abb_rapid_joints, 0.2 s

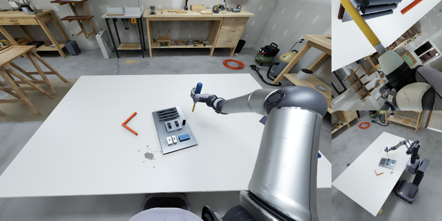R joints 122 26 3 87 -75 52 -69, 664 -185 959, 100 3 -8, -4 98 -18, 0, tips 14 55 98, 18 61 105, 4 32 101, -11 49 102. Torso joints 740. Base. Head 0 50. Camera 129 1 1409, 65 0 -76, 0 -100 0
MoveAbsJ [122.5,26.0,3.5,87.0,-74.9,51.8,-69.4], vmax, fine, tool0;
g_MoveTo 0.0;
Set_thumb [13.7,54.5,98.3];
Set_index [17.5,60.8,104.8];
Set_middle [4.1,32.4,101.1];
Set_ring [-10.6,48.6,102.1];
Set_torso [739.9];
Set_base [0.0,0.0,0.0];
Set_head [0.0,49.6];

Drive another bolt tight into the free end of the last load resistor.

MoveAbsJ [122.6,26.0,3.4,87.0,-75.1,51.8,-69.0], vmax, fine, tool0;
Set_thumb [15.7,70.9,87.7];
Set_index [17.3,54.5,104.0];
Set_middle [4.9,27.3,98.4];
Set_ring [-10.7,49.1,102.1];
Set_base [0.7,-51.8,0.2];
